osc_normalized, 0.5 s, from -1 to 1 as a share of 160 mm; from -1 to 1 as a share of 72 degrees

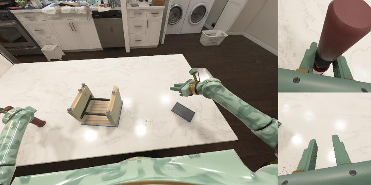R 496 -267 209, 64 43 -64, 56 -83 1, 30. L 437 646 125, 39 67 -63, 86 -51 0, 29. Base. Camera 117 -7 679, 60 -6 -79, -11 -99 0

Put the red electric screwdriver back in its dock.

[0.000, 0.000, 0.000, 0.000, 0.000, 0.000, 0.46, -0.003, -0.002, -0.030, 0.000, 0.000, 0.000, 1.00, 0.000, 0.000, 0.000]
